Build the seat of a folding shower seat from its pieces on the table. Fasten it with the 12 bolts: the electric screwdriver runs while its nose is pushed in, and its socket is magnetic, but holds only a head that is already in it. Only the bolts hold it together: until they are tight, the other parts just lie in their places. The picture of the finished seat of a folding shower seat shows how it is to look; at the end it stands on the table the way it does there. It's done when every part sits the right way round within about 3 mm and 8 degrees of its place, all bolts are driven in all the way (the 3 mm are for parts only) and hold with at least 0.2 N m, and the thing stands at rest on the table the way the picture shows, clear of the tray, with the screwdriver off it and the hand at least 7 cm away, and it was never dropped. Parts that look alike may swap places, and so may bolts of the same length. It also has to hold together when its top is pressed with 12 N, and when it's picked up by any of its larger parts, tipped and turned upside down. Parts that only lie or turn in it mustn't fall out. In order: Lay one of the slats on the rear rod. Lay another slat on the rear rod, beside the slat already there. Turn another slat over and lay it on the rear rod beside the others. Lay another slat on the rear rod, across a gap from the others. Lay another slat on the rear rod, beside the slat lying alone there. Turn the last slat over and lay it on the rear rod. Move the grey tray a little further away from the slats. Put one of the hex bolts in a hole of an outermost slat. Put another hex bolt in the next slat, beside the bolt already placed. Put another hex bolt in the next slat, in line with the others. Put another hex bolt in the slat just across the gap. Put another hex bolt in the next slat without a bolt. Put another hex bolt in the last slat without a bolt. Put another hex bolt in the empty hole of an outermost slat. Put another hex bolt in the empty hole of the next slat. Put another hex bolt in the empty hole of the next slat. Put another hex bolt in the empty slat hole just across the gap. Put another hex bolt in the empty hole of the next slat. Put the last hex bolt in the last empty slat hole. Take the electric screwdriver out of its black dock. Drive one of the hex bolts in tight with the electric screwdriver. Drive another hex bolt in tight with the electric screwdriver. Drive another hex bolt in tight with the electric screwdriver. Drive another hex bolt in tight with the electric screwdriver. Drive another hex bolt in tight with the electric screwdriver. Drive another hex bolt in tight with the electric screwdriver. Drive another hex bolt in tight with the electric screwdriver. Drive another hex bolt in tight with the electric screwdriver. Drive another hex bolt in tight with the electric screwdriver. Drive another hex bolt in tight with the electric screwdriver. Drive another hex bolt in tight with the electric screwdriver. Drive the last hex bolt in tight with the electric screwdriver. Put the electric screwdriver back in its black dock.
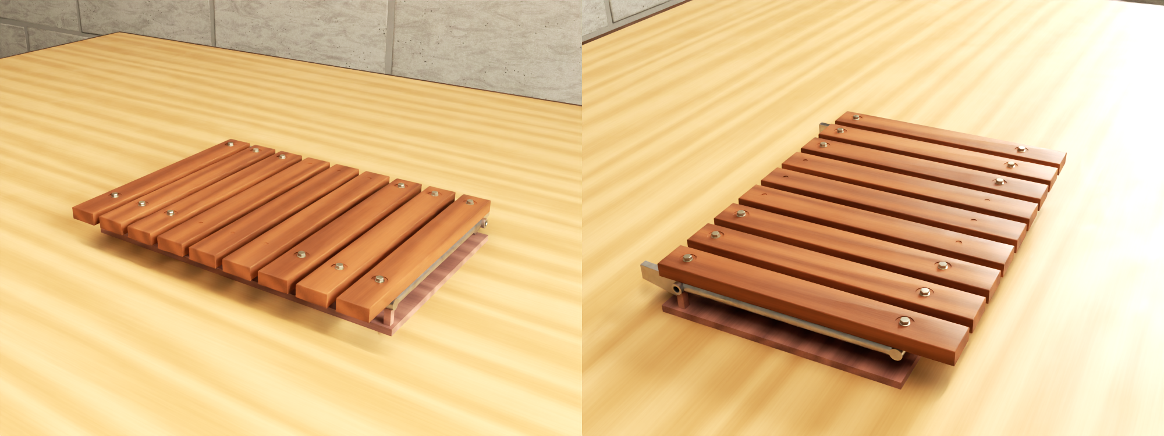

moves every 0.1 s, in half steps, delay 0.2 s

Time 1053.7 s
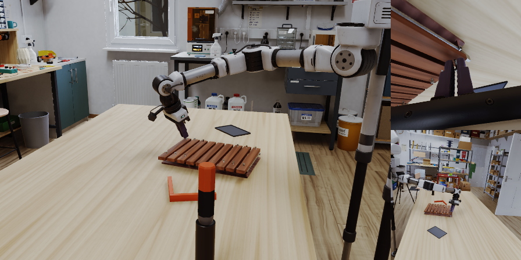C517 R488607586532590531443492582006e553532594

hold
hold
hold
hold
hold
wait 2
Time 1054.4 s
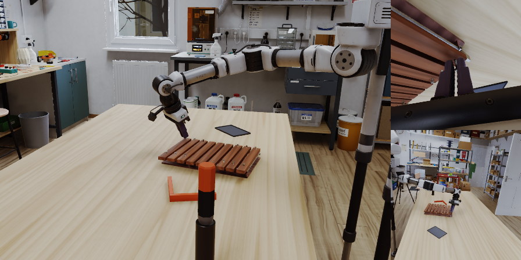C517 R488607586532590531443492582006e553532594

hold
hold
R503500500
hold
R500500500
R498500499
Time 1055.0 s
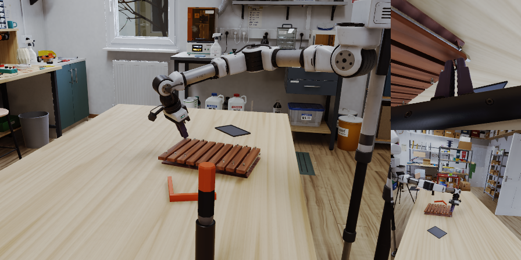C517 R488607586532590531443492582006e553532595

R498502499
hold
R499502502
hold
hold
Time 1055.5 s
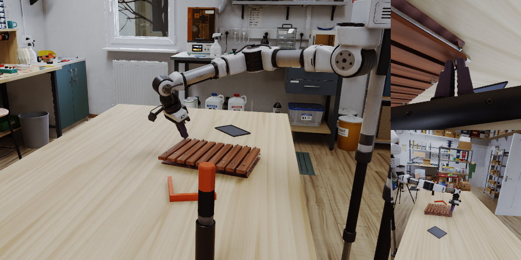C517 R488607586532590531443492582006e552532594

R500502500
R501502498
hold
hold
R500500503
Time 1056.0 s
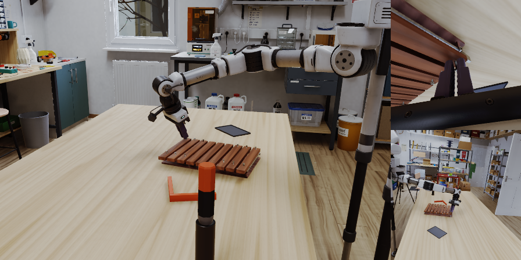C517 R488608586532590531443492582006e552533594

hold
R499500502
R497500500
R497502500
hold
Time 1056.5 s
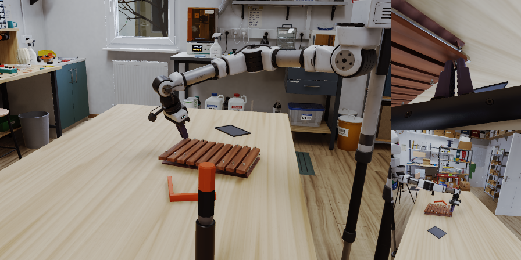C517 R487608586532590531443492582006e552533594

R501504498
R501504498
hold
R500502500
hold
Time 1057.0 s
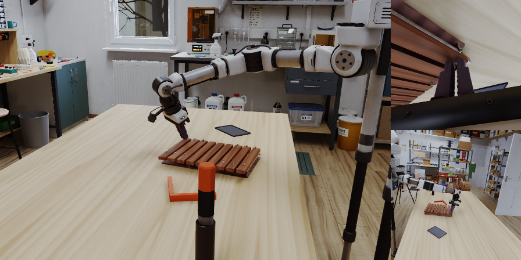C517 R487608586532590531443492582006e552533594

hold
hold
hold
hold
hold
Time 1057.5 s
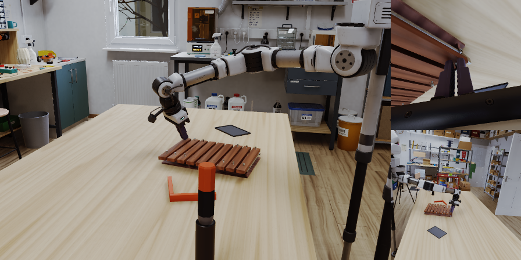C517 R487609586532590531443492582006e552533594

hold
hold
hold
hold
hold
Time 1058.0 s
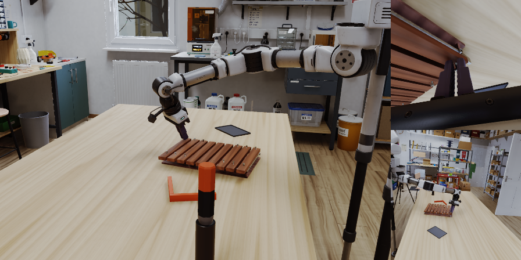C517 R487609586532590531443492582006e552533594

hold
hold
hold
hold
hold
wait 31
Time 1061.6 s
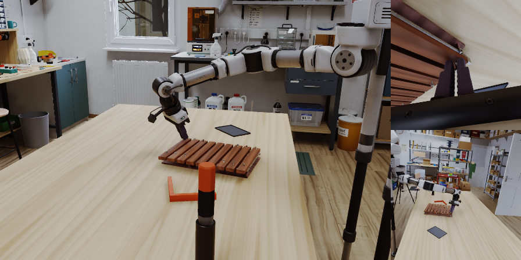C517 R487609586532590531443492582006e552533594

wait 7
R500500500500500500515
R500500500500500500503
R500500500500500500506
hold
hold
hold
hold
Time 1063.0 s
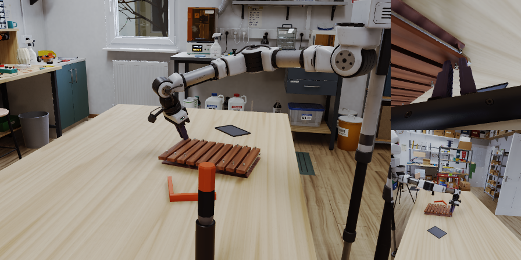C517 R487609586532590531443492582010e552533594

R500496500
R500490500
R499482502
R502476501
R503476500
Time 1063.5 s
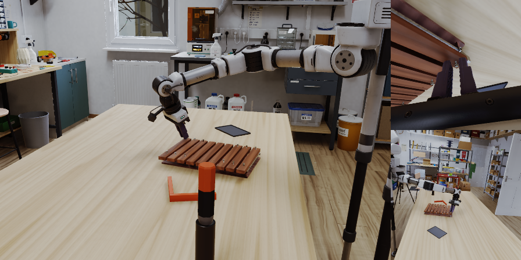C517 R487607586532590531443492582012e552532594

R501482498
R500490500
hold
hold
hold
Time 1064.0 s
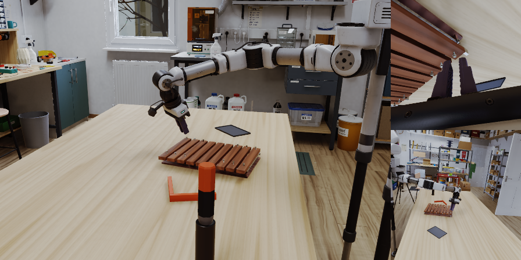C517 R488603586532590531443492582012e553530595

hold
hold
hold
hold
hold
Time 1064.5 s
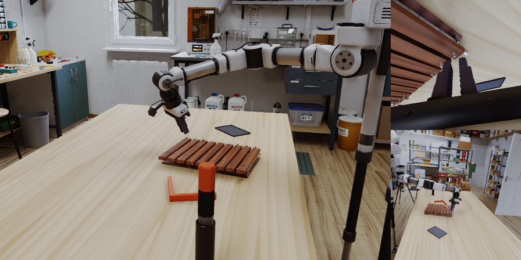C517 R488603586532590531443492582012e553530595

B498504500
B496512500
R500498497 B493520500
B491526500
B489531500
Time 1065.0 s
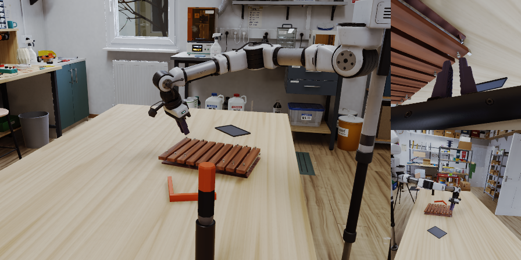C517 R489603581532590530443492582012e554530590

B488536500
B487538500
B487539500
B487538500
B488536500
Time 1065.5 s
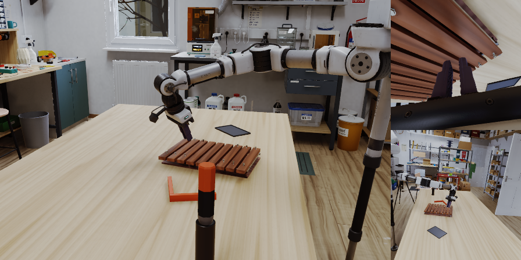C517 R493603559532590531443492582012e557530571

B489532500
B491526500
B493519500
B495512500
hold
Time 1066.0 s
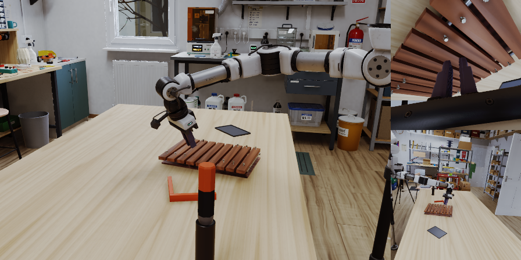C517 R495602544532590531443492582012e561530554

hold
hold
hold
hold
hold
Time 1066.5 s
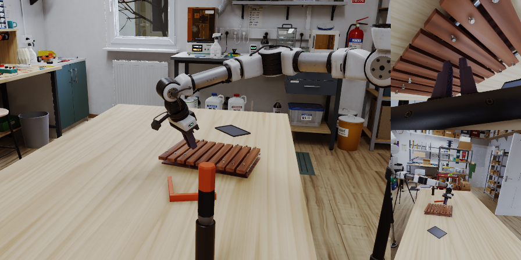C517 R496603544532590531443492582012e561530553

hold
hold
hold
hold
hold
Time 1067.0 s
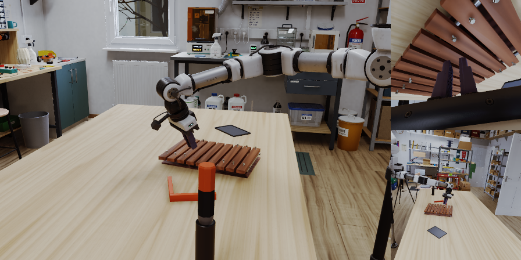C517 R496603544532590531443492582012e561530553

hold
hold
hold
hold
hold
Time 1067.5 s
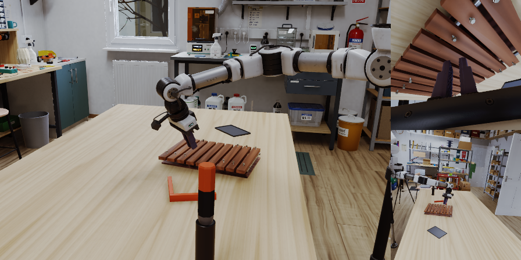C517 R496603544532590531443492582012e561530553

hold
hold
hold
hold
hold
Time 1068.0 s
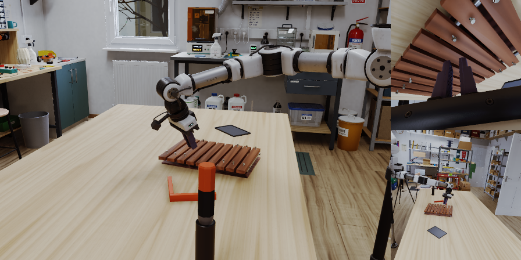C517 R496603544532590531443492582012e561530553

hold
hold
hold
hold
hold
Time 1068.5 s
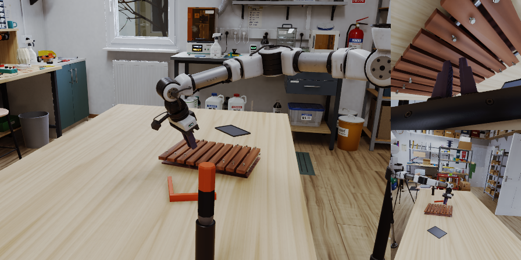C517 R496603544532590531443492582012e561530553

hold
hold
hold
hold
hold
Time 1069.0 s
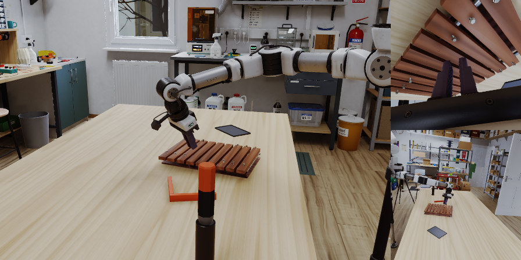C517 R496603544532590531443492582012e561530553

hold
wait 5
R502496494500500500540
R506492485499500502540
R515480466498500503540e507476508
R525466446496500505540e507458508
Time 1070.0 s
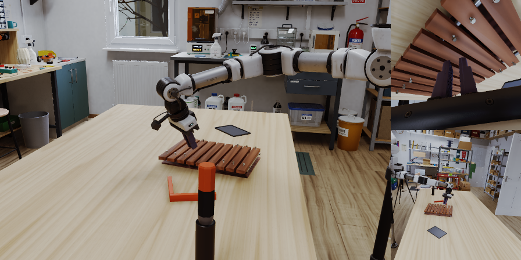C517 R496602542532590530443492582022e561529553

R529456430495500504500e507452508
R535454422494502505500e506446502
R537452418494502505500
R539446420494502505500
R537444418494500505500
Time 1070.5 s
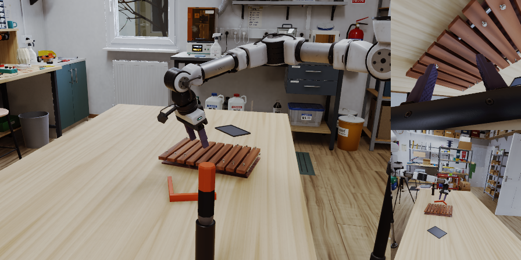C517 R504591524527592527444493583062e563517555

R536448417494500505500
R537450413492502504500
R541450411494502505500
R542448412494500505500e493468480
R538448414494500505500
